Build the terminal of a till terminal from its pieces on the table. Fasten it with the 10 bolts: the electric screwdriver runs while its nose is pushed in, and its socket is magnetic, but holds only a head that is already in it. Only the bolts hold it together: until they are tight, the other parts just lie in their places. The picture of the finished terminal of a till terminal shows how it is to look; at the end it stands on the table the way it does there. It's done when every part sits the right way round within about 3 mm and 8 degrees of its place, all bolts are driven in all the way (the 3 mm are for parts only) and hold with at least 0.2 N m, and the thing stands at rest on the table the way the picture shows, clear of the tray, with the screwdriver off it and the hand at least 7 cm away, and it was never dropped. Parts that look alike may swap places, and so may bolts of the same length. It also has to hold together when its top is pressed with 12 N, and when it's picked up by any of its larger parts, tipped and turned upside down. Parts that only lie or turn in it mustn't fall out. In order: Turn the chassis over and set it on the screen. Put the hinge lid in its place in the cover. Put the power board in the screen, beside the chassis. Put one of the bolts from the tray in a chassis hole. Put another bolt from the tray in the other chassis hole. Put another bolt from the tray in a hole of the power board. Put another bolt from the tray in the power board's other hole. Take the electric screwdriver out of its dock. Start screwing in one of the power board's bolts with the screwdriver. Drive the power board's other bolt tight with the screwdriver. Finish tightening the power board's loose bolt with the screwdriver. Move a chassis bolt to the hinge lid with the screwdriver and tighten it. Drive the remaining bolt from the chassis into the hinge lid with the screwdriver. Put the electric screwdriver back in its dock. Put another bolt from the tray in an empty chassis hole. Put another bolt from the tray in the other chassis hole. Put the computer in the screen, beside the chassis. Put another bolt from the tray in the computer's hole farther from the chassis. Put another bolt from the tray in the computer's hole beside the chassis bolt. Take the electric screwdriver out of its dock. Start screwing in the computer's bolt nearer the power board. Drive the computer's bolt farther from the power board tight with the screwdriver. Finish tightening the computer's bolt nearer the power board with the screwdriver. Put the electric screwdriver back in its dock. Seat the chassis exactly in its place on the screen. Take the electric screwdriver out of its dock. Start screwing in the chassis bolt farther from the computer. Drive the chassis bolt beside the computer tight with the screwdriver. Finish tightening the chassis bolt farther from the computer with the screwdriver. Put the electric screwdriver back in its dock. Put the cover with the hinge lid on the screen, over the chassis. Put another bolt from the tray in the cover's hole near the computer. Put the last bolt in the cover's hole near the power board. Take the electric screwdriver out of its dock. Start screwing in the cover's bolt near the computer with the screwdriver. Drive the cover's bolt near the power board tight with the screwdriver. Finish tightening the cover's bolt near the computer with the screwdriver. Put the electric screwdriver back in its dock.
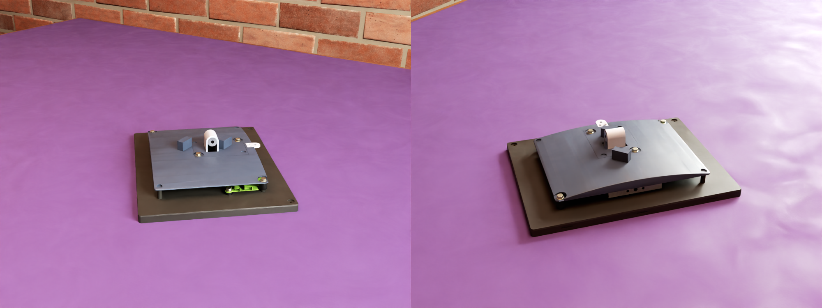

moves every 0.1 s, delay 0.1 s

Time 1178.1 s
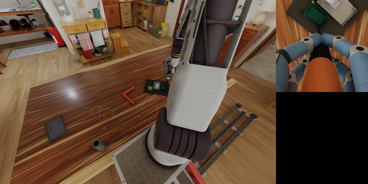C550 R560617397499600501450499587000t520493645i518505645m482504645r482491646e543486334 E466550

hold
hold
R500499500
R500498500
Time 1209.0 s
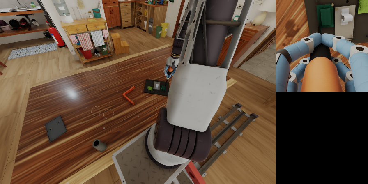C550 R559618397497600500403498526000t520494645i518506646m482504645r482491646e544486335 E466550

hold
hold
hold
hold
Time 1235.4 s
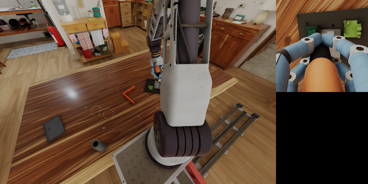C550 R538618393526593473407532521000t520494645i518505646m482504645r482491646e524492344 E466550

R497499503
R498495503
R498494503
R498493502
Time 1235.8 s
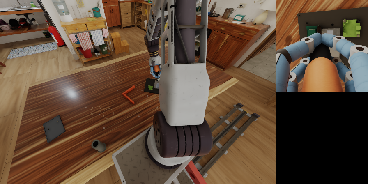C550 R537617394527592472408533520000t520494645i518506646m482504645r482491646e524492345 E466550

hold
hold
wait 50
R500497500
R499491500
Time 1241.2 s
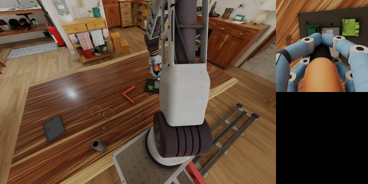C550 R536616394527592472408533520000t520494645i518506646m482504645r482491646e524492344 E466550

R499485502
R500483505500499502500
R501483508500496504500
R504484509502492509500
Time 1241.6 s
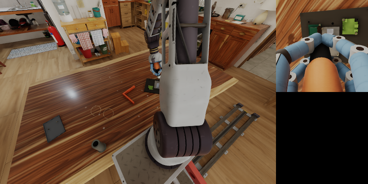C550 R536611395526592472407532520000t520494645i518506646m482504645r482491646e524490342 E466550

R507486508504486515500
R511488504507480519500
R512489500511476520500
R511491495516473518500
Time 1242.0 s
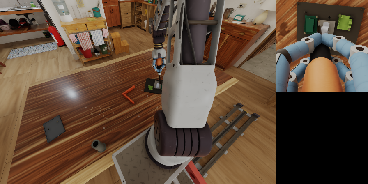C550 R539606398510598484400509498000t520494645i518506646m482504645r482491646e531484334 E466550

R509495493519473514500
R505499493520475509500
R501502495519478504500
R497504499515484500500
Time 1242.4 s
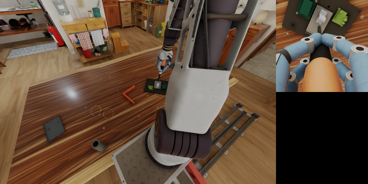C550 R541605397493599510407497462000t520494645i518506646m482504645r482491646e535477322 E466550

R494505505511489499500
R493508511506494499500
R495509512503497499500
R497510508
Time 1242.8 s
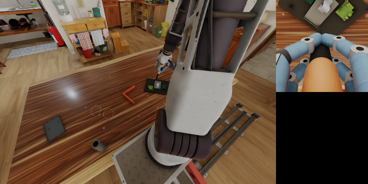C550 R539607399491597522413504450000t520494645i518506646m482504645r482491646e535477322 E466550

R500508503
R500505500
hold
hold
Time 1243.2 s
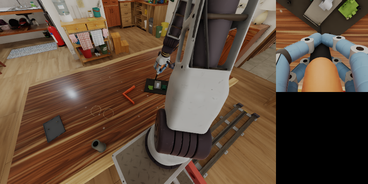C550 R539611401492597523414505449000t520494645i518506646m482504645r482491646e535479325 E466550

hold
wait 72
R500495500
R499489501
R499477500500499500500
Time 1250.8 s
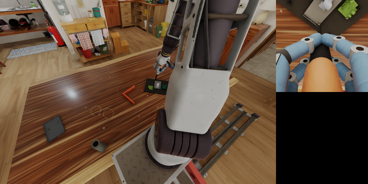C550 R539609401492597523414505449000t520494645i518506646m482504645r482491646e535478324 E466550

R500465499
R498454494500496500500
R493450488499492500500
R487455479498488500500
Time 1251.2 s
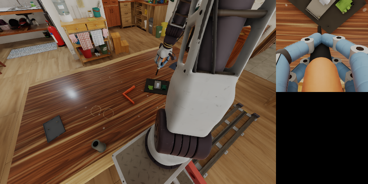C550 R538594400491597523416505446000t520494645i518506646m482504645r482491646e534474316 E466550

R483466470498484500500
R478479464498482500500
R475489461497481500500
R472496460497480499500
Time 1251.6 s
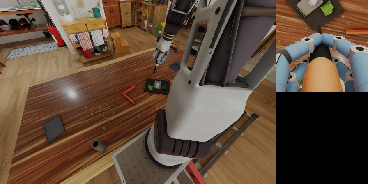C550 R529582385486598516433503426000t520494645i518506646m482504645r482491646e530468296 E466550

R471498460497479499500
R470499460497480499500
R470499461498480499500
R470499460498480498500
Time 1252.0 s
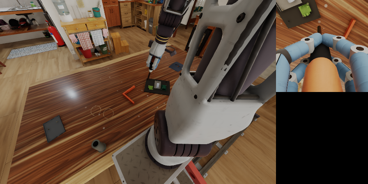C550 R516581368484598509458502409000t520494645i518506646m482504645r482491646e527466285 E466550

R470500460498480498500
R470499460498480498500
R471498459498480499500
R470499459498481498500
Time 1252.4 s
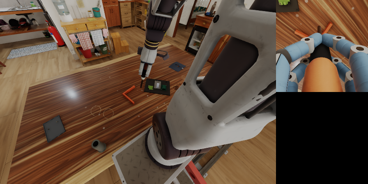C550 R504581351486599503485500401000t520494645i518506646m482504645r482491646e528466273 E466550

R468500460498481498500
R467500460498480498500
R467499458498480498500
R466498458499481498500
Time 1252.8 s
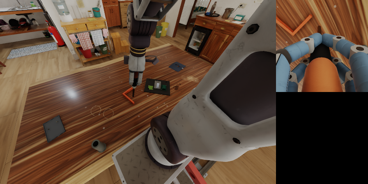C550 R490582334490599497514498401000t520494645i518506646m482504645r482491646e532466266 E466550

R466499458500481498500
R465500458500481498500
R465501457499481498500
R465500455499481498500
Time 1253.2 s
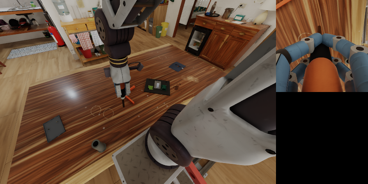C550 R476582316496600496540498408000t520494645i518506646m482504645r482491646e537467266 E466550

R465498454500481498500
R465497453500481498500
R466497452500483498500
R468498452500486499500
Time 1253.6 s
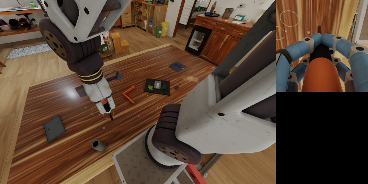C550 R462581297501600497563497422000t520494645i518506646m482504645r482491646e535466272 E466550

R468499453500489500500
R470503457499493500500
R473509461
R481513473
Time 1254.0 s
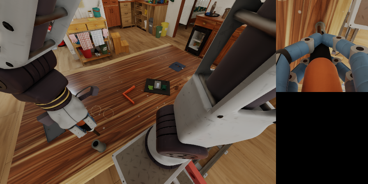C550 R452582281502600498571497430000t520494645i518506646m482504645r482491646e529466274 E466550

R488513488
R495509498
hold
hold
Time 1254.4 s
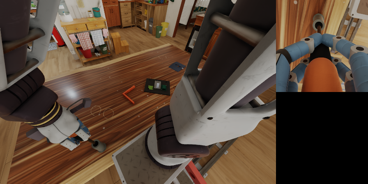C550 R448587275502600497571496430000t520494645i518506646m482504645r482491646e521466275 E466550

R499499500
hold
hold
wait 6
R500506500
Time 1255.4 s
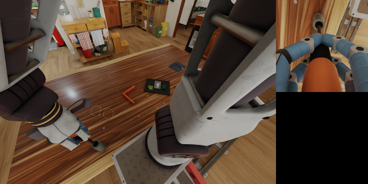C550 R447587275502600496571496430000t520494645i518506646m482504645r482491646e521466275 E466550

R500517499
R500531499
R501542500
R501546500
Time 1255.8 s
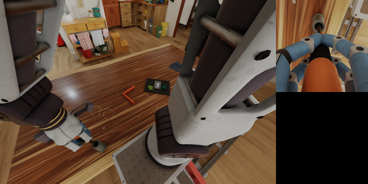C550 R447597275502600496571496430000t520494645i518506646m482504645r482491646e510467275 E466550

R501544500
R501533500
R501520500
R501508500
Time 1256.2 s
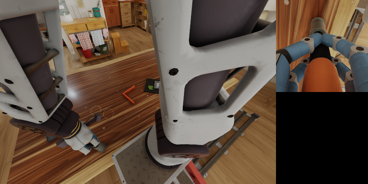C550 R448613275502600496571496430000t520494645i518506646m482504645r482491646e496471276 E466550

R500503500
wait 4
R500503500
R500505500
R500499500
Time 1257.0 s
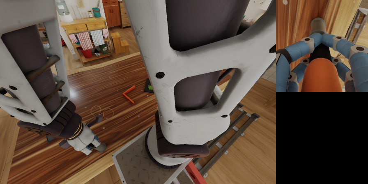C550 R447614275502600496571496430000t520494645i518506646m482504645r482492645e495471276 E466550

hold
hold
hold
hold
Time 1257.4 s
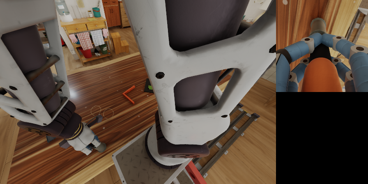C550 R448614275502600496571496430000t520494645i518505646m482504645r482491646e496471276 E466550

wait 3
R500500500t499509496m500487493r500516492
Rt499500498i500495496m500497497r500506496
Rt499485501i500513500m500515501r500489500
Rt499477502i500524501m500526502r500479501
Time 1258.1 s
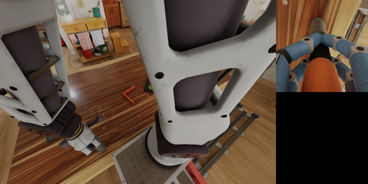C550 R448614275502600496571496430000t520492644i518506645m482505644r482490645e495471276 E466550

Rt499475502i500527502m500528502r500477501
Rt498479501i500517501m500517501r500479501
Rt498489500i500507500r500488500
Rt499499500m500501500r500498500
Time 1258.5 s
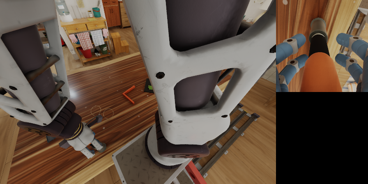C550 R447614275502600496571496430051t518465647i518531647m482531647r482466647e496471276 E466550

R500499500t500502500i500502500m500502500r500501500
R500494501
R500486501
R500476501
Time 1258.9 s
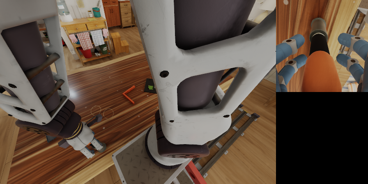C550 R448611275502600496571496430050t518466647i518533647m482532647r482467646e499470276 E466550

R500468500
R500463499
R500462499
R499463500
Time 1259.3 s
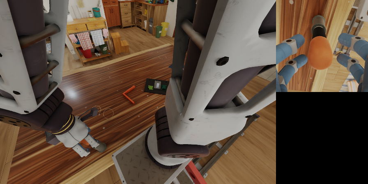C550 R448597275501600496571497430050t518466647i518533647m482533647r482467646e513467275 E466550

R499466500
R499474501
R500482501
hold
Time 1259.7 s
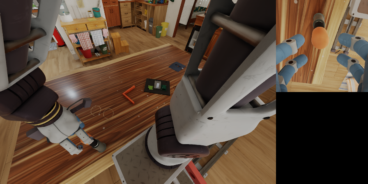C550 R447586276502600496571496430050t518466647i518533647m482533647r482467646e521466275 E466550

R500497500
hold
hold
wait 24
R501501504500501500500t500504500i500496500m500496500r500504500
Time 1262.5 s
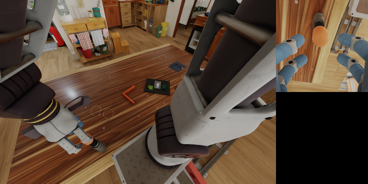C550 R447585276502600496571496430050t518466647i518533647m482533647r482467646e522466275 E466550

R503503510500503500500t500507500i500495500m500495500r500507500
R507507521500510500500i500495500m500495500r500505500
R512510534501518499500t500505500i500495500m500495500r500505500
R515512544501528499500t500505500i500495500m500495500r500505500
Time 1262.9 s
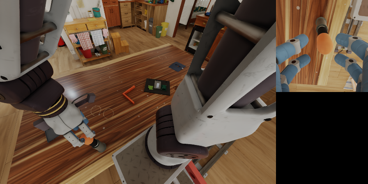C550 R450587284502600496561496421038t518473647i518527647m482527647r482473647e522466275 E466550

R516512549501538499500t500501500i500499500m500499500r500501500
R517512551501545499500t500508498i500488497m500488497r500512497
R518513553502548499500t500516495i500477492m500477492r500523492
R519515553502549499500t500519493i500474490m500474490r500526490
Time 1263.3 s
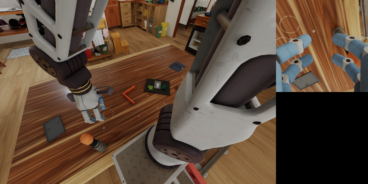C550 R457592305501600496505496400017t518483645i518516644m482516644r482485644e520466278 E466550

R519516553502550498500t500494502i500507503m500507503r500492503
R519515553501550498500
R519514553501550499500
R521515551502550499500
